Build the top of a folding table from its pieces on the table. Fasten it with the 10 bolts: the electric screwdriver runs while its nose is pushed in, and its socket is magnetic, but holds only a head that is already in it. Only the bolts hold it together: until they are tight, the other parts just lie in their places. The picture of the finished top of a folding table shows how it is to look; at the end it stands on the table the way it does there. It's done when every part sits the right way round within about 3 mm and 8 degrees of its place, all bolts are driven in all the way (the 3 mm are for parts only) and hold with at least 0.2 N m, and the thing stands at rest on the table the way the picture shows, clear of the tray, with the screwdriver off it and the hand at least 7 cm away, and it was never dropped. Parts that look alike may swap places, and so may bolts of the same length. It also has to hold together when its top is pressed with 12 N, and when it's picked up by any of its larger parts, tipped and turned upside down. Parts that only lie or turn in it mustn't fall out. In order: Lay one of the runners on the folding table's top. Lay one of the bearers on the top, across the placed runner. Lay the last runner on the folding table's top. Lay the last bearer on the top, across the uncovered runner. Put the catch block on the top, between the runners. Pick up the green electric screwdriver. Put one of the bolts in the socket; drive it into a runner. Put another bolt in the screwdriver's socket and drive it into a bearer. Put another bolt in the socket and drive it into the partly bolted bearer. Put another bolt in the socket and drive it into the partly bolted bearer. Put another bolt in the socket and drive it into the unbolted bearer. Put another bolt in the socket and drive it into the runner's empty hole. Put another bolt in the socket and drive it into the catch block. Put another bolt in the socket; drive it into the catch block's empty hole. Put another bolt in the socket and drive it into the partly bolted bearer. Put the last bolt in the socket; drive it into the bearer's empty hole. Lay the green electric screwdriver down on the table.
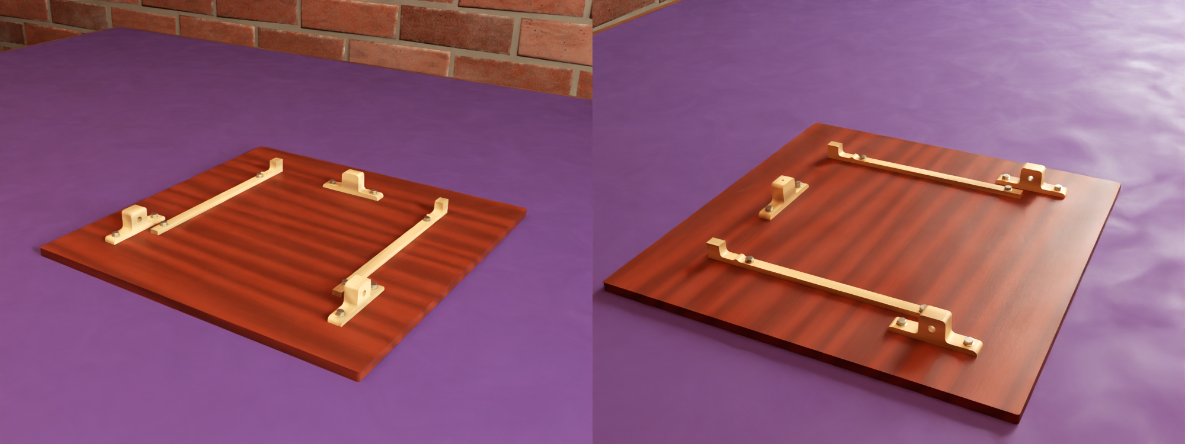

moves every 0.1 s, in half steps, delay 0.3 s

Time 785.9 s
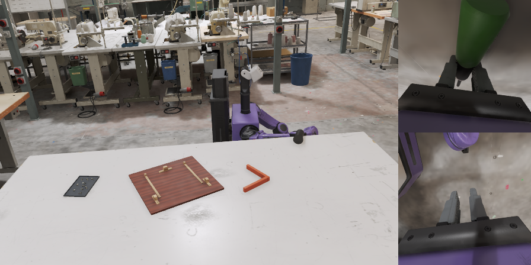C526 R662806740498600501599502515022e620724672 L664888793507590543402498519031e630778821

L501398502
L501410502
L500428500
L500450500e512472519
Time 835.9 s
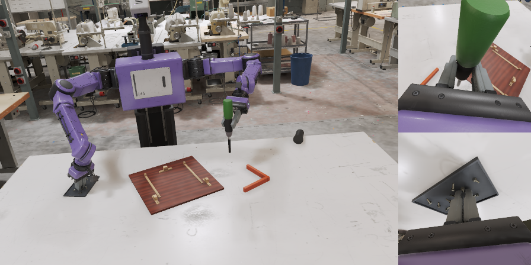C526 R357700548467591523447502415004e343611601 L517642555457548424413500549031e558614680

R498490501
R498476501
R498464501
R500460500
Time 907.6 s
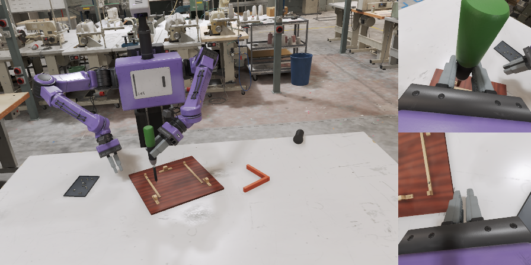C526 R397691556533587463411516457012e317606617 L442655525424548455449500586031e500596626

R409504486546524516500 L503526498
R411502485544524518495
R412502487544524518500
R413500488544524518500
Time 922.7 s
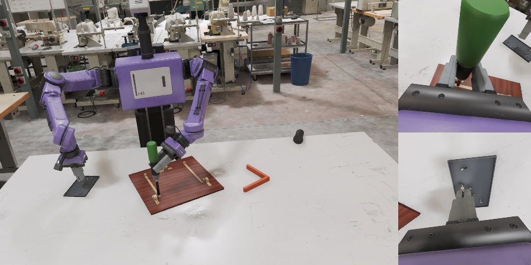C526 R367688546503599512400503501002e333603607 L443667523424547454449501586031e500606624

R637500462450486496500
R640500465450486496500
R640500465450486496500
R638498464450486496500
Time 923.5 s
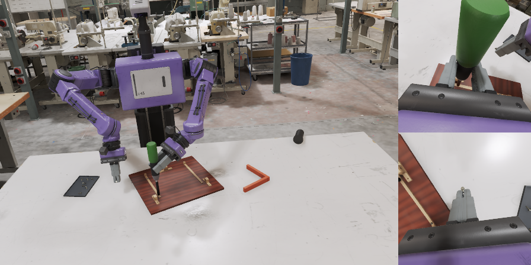C526 R408688534508592461401502485002e349600601 L443668523425547455449501586031e500606624

R567540482475492497500 L499512498
R539554487
R519556493
R506550494 L497512499
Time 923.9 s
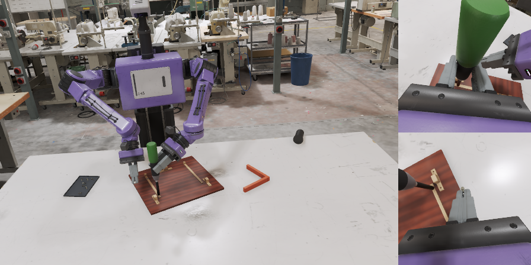C526 R426690529513581443402500478002e360603598 L443668523425547454449501586031e500607624

R502538496
R499528498 L498512501
R500518500
hold
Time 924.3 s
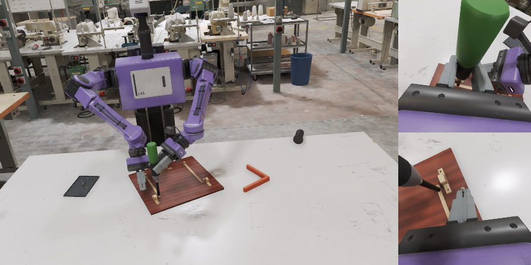C526 R429698528515578439403500476002e363608597 L443668523425547455449501586031e499607623

R500508500
hold
L499512498
hold
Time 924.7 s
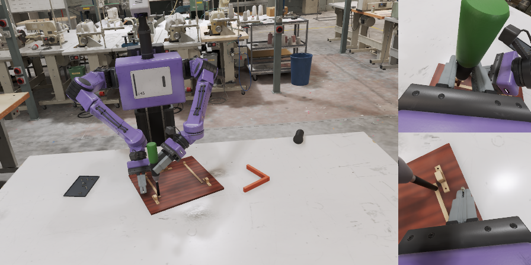C526 R429700528515578439403500476002e364609597 L443668523425547454449501586031e500607623

hold
hold
hold
hold
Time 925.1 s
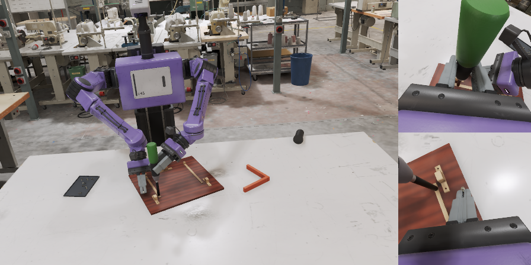C526 R429700528515578439403500476002e364609597 L443668523425547454449501586031e500607623

hold
hold
hold
hold
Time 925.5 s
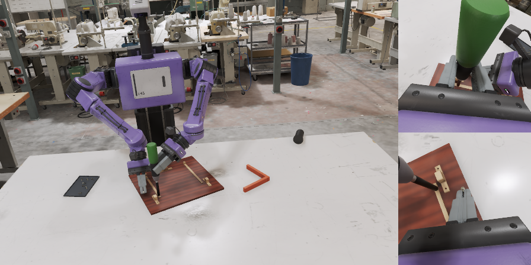C526 R429700528515578439403500476002e364609597 L443668523425547454448500585031e500607623

hold
hold
hold
hold
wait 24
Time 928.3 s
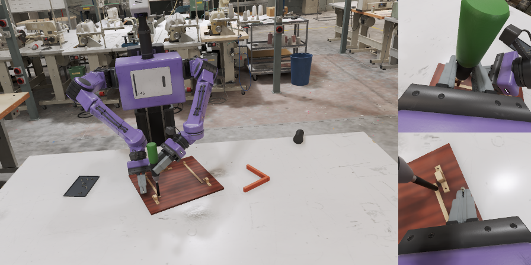C526 R429700528515578439403500476002e364609597 L443668523425547454449501586031e500607623

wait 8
L498506501502498499500
L498500501502496499500
L500486500
R500506500 L500470500
R498496501 L500454500503498501500
R498486501 L500436500
R498472501 L499438503
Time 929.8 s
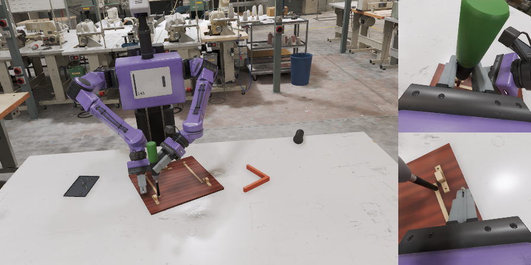C526 R429700528515578439403500476002e364609597 L443667523426548453447501585031e500605624

R499464503 L499446503
R499470503 L501462502
hold
R500492500
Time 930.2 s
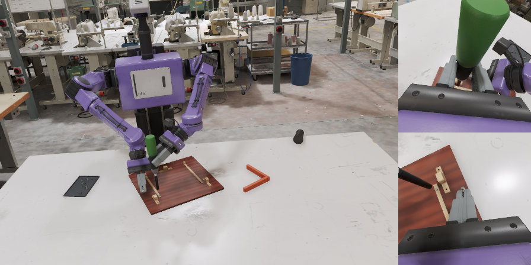C526 R429697528515578439403500476002e363607597 L443658523426548453446500584031e500599625

hold
hold
hold
hold
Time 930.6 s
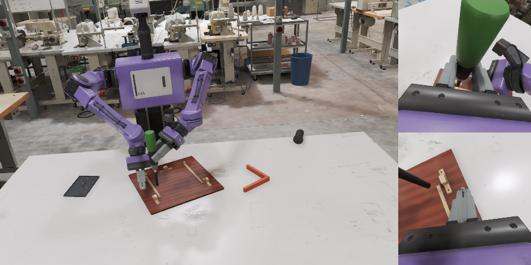C526 R429695528515578439403500476002e362606598 L443656523426548453446500584031e500597626

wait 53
R499486503498500501500 L498488504
R501474506497500499500 L497478507
R505466527489498497500 L492466521498496501500
R509466553480496494500 L489460540498490501500
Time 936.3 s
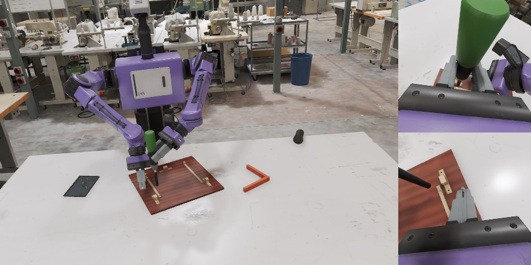C526 R429694528515578439403500476002e362606598 L443655523426548453446500584031e500597626

R513470581470494493500 L484454562500484500500e523416545
R516472598461492491500 L482450577500482500500
R522474607459490490500 L480450590500480500500
R524474607459490488500 L481452594500478500500
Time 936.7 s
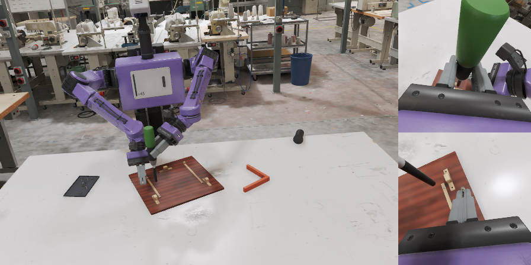C526 R430690534517572433403500475002e359601599 L442651527428547450443500582031e502589630

R525476597462490488500 L480454597502478499500
R521480586468492490500 L481454594502480499500
R515486566474494493500 L478462586502482499500
R511488548482496494500 L479472576500484500500
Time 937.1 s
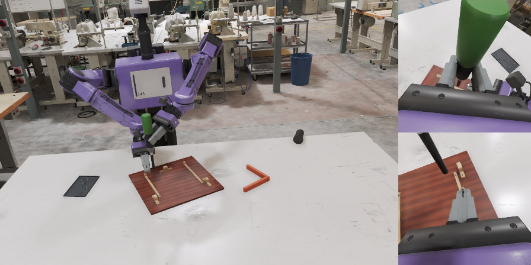C526 R434685551525553419405499469002e359598600 L439642543435548440432500574031e509577639

R508494528489498497500 L483494560500488500500
L490514541500492500500
L496526524
L497528511
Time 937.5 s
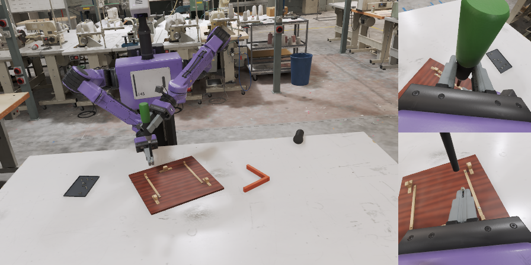C526 R436684558529545415405499467002e363598600 L436639553441548436427500568031e519576646

L499518506498498501500
hold
R498498501
hold
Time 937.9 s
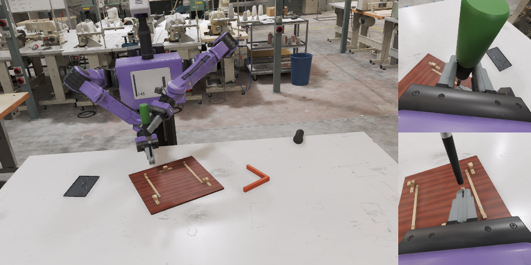C526 R436684559529544415405499467002e363598600 L435643556442548435425500567031e525583644

hold
hold
hold
hold
hold
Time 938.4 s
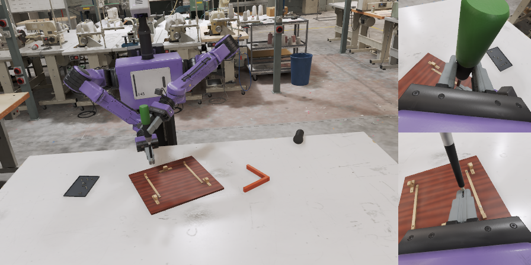C526 R436684559529544415405499467002e363598600 L435643556442548434425500566031e526584644

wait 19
L500500500
L501504502
L499508503
hold
L499506503
L500506500
L500506500
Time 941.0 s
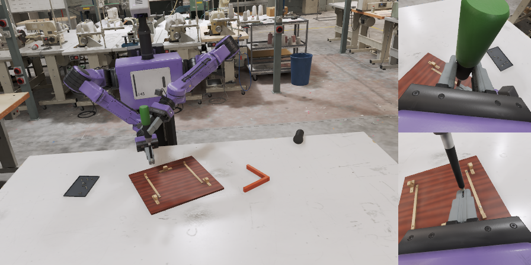C526 R436684559529544415405499467002e363598600 L435644556442548434425500566031e526585643

L500506500
hold
L501502502
hold
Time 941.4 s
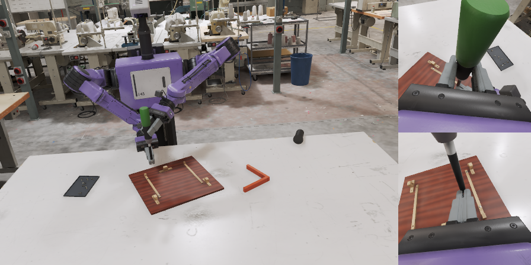C526 R436684559529544415405499467002e363598600 L435646556442548434425500566031e526587643

hold
hold
hold
hold
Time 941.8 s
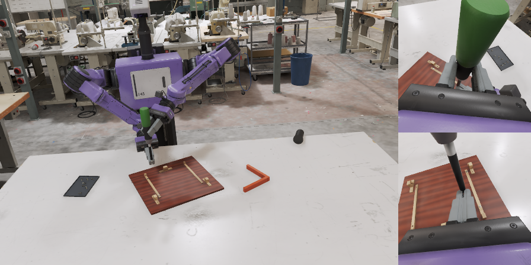C526 R436684559529544415405499467002e363598600 L435646556442547434425500566031e527587643

hold
hold
hold
L500500500
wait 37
R501496502497500499515
R501498502500500500511
R499500503500500500500
R495506510 L500494500
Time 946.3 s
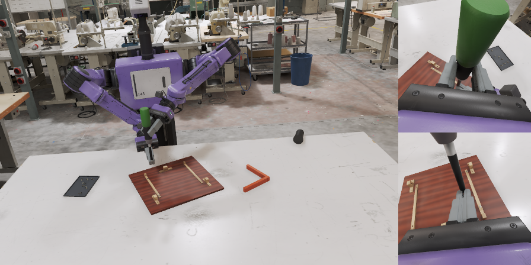C526 R436684559529544415405499467013e363598600 L435646556442548434425500566031e527587642

R489514524 L500490500
R476518529508504497500 L500480500
R461518524517510494500 L500464500
R446516512527518490500e442498505 L501468483500506500500
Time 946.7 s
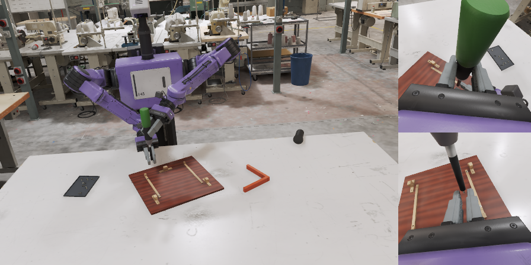C526 R435684560529544415405499467013e363598600 L435646556442548434425500566031e527587642

R437512501535522488500 L503482451500514500500
R433510495541524486500 L505506417500522500500
R433510490543524485500 L510522390498528501500
R432510488543524485500 L512530379497530499500
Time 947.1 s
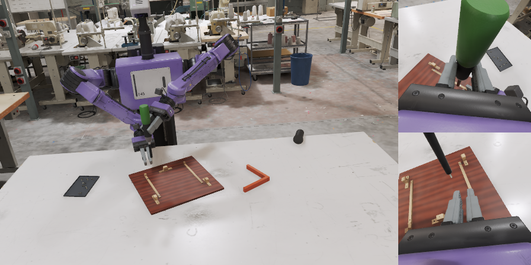C526 R428687563525553419403506475013e356598600 L435642554440548436427500568031e522581643

R433510490543526485503 L512538379497532499500
R435508493543526485500 L511546392499528498500
R437506494543526485496 L511554411499524498500
R437506494543524485500 L508560434499518498500
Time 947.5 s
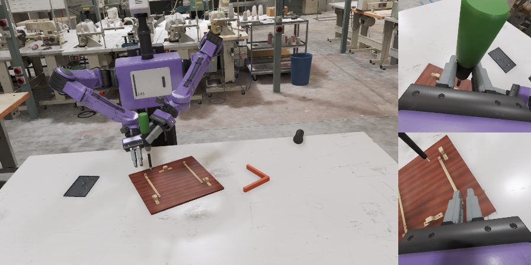C526 R418689562519568430402517490015e342599604 L437647536431548446438500579031e504581635

R436504492543524485500 L503566456
R436504492543524485500 L501564476498506501500
R436502492543526485500 L503556489
R437502494543526485500 L502540496
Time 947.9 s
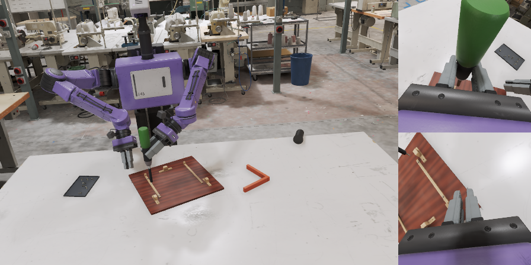C526 R407690561516583447404526511011e331600609 L438657523425548455449500586031e496596626

R437502494543526485503
R437502494542526484500
R437502494542526484500
R439504493543526485496
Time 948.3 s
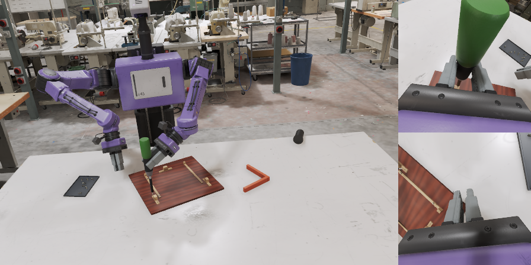C526 R398690560516591462408528528011e323602613 L438663522424548455449501586031e495603624

R439504493543524485495
R440504495543524485500
R439500493543524485500
R439498493543526485500
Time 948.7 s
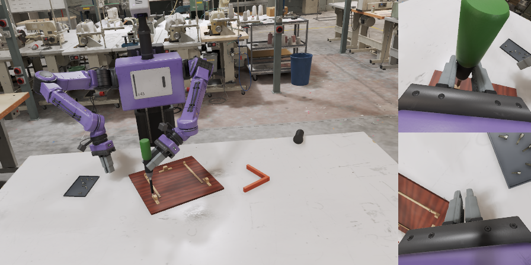C526 R389691559520596481416527546008e319604616 L438664522424548455449501586031e495604623

R438498491543526485500
R438498491541526486500
R441498492541524486500
R443498491541524486500
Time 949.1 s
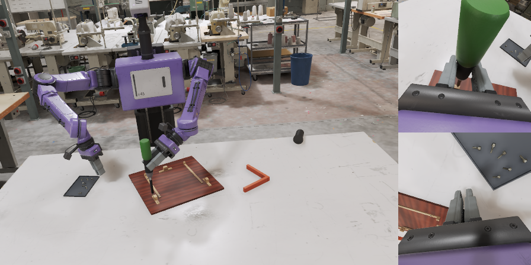C526 R378690558527596503426519565008e317607617 L438664522424548455449500586031e495604623

R446500493540522485500
R452510495535520488500
R460528496527516490500
R474538500517512494500
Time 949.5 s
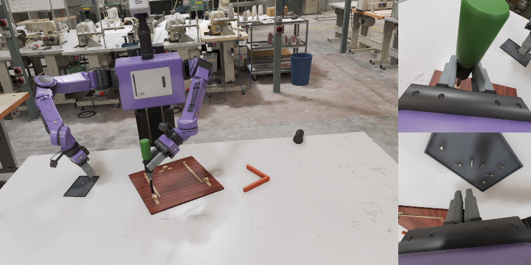C526 R370690557536591520436509577008e318610616 L438664522424548455449501586031e495604623

R486542500
R494532501
R498520501
R498510501500500500500
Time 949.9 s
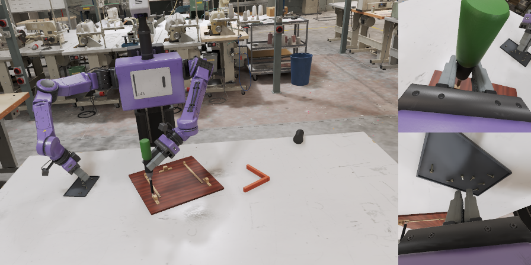C526 R366694556541588526441503581008e320614613 L438664522424548455449500586031e495604623

hold
hold
hold
hold
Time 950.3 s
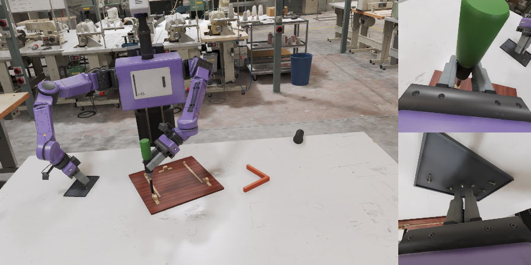C526 R366697556541587526442503581008e321615612 L438664522424548455449500586031e495604623

hold
hold
hold
hold
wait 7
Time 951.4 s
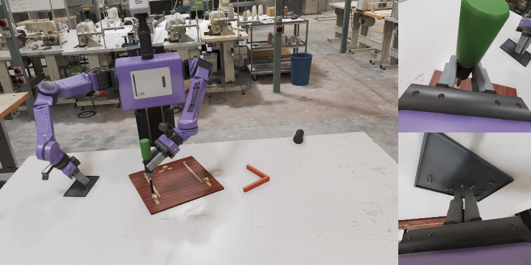C526 R366697556541587526442503581008e321615612 L438664522424548455449500586031e495604623

hold
hold
hold
hold
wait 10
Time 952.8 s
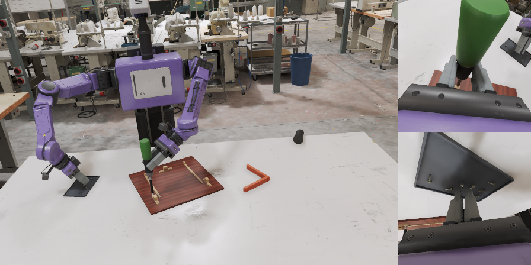C526 R366697556541587526442503581008e321615612 L438664522424548455449500586031e495604623

hold
hold
hold
hold
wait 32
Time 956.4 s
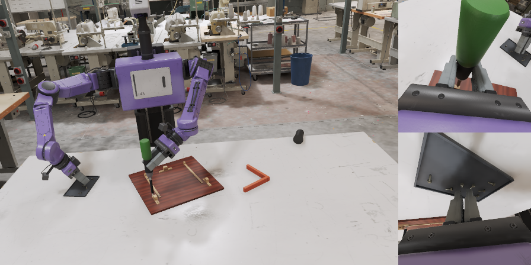C526 R366697556541587526442503581008e321615612 L438664522424548455449500586031e495604623

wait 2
R500502500 L501500502
R500506500500502500500 L502504503
R502510499 L504506502
R503512501 L503506501
R503510501 L502504499
R500508500 L500504500500500500500
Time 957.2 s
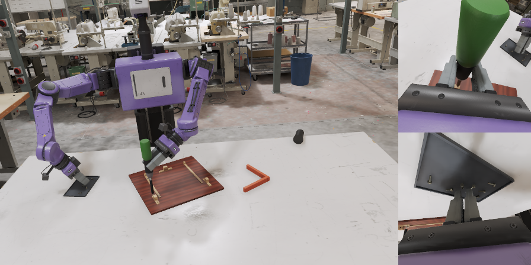C526 R366698556541587526442503582008e321615612 L438665523424548455449500586031e496604623

R500506500
hold
hold
hold
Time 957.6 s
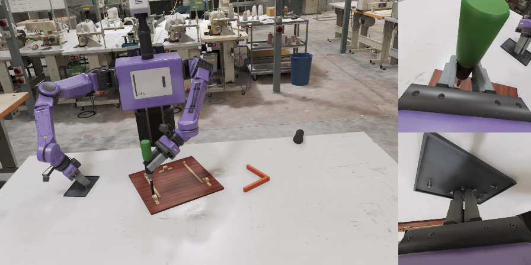C526 R366699556541587526442503582008e322616612 L438665523424548455449500586031e495605623

L500502500
R500502500500500500491
hold
hold
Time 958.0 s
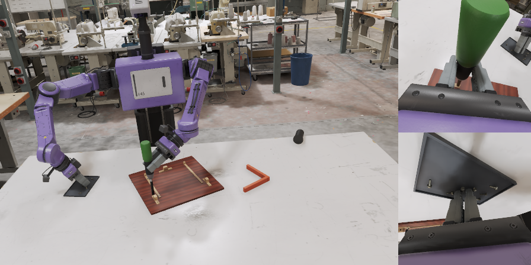C526 R366700556541587526442503582009e322616612 L438666523424548455449500586031e495605623

R500496500
R498488501
R500476500
R501464502
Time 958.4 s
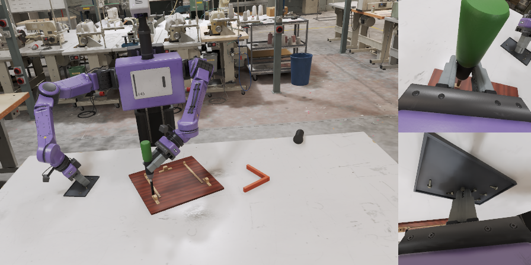C526 R366700556541587526442503582002e322616612 L438666523424548455449500586031e495605623

R501462502
R501466502
R500476500
R500486500
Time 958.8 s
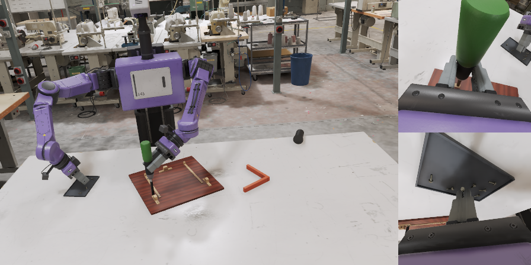C526 R366695556541587526443503582002e321614613 L438666523425548455449500586031e495605623

hold
hold
hold
hold
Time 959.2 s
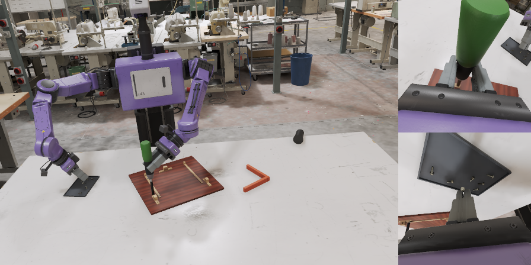C526 R366692556541587526443503582002e320613613 L438666523425548455449500586031e495605623

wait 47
R501494502 L501500502
R501480502 L501506502
R506466499497496502500 L501514502
R520464495489490505500 L501516502
R538470488479480508500 L501516502
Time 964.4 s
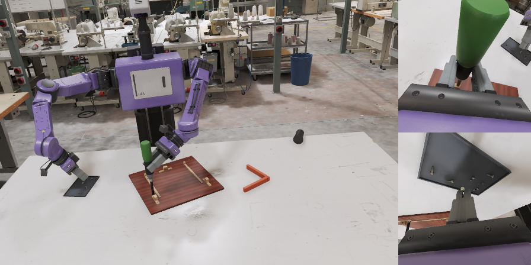C526 R366692556541587526442503582002e320613613 L438666523425548455449500586031e495605623

R553484483472474512500 L500516500
R563494477466470514500
R568500477465468515500 L500512500
R569502474462468514500
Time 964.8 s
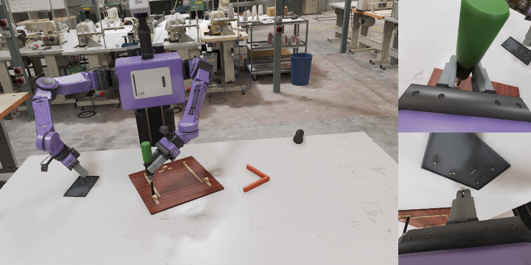C526 R369687555537590523438506578002e321609613 L438667523424547455449501586031e496606623

R569502474462468514500
R570502476462468514500
R571502475462466514500
R571502475462466514500 L500512500
